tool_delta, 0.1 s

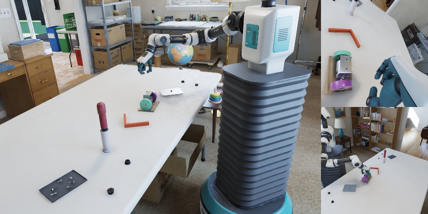R -113 506 1549, -2 100 -1, -74 -2 -68, 9, tips 17 29 105, 18 63 105, 6 44 71, -10 40 63, -21 39 57. Base. Camera 682, -2 43 90, 100 4 0

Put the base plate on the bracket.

R500500500500500500494t501504499i501497500m500500497r500500498l500501498 B500500500
